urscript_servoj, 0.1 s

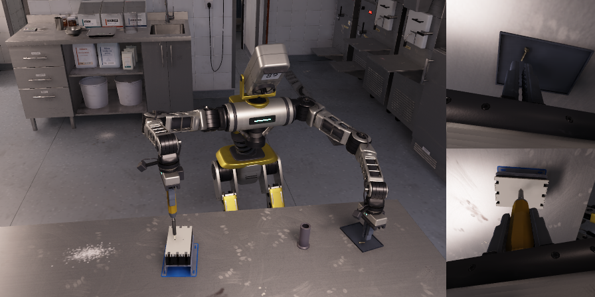R joints 121 58 -111 66 -78 102 94, 486 -454 1034, 0 0 -100, -100 -4 0, 28. L joints 77 29 -81 50 -100 85 -66, 589 260 801, 0 -1 -100, -100 -6 0, 7. Torso joints 343. Base. Camera 1625 -582 1864, -84 23 -49, 26 97 0
servoj([2.1056, 1.0102, -1.9287, 1.1504, -1.3646, 1.7785, 1.6437]) # right
rq_move(191) # right
servoj([1.3468, 0.4974, -1.4189, 0.8724, -1.7420, 1.4779, -1.1450]) # left
rq_move(240) # left
set_torso([0.343])
set_base([0.000, 0.000, 0.0000])

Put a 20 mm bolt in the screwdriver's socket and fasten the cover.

servoj([2.1020, 1.0116, -1.9284, 1.1516, -1.3644, 1.7765, 1.6433]) # right
rq_move(255) # right
servoj([1.3466, 0.4981, -1.4188, 0.8732, -1.7419, 1.4778, -1.1449]) # left
rq_move(236) # left
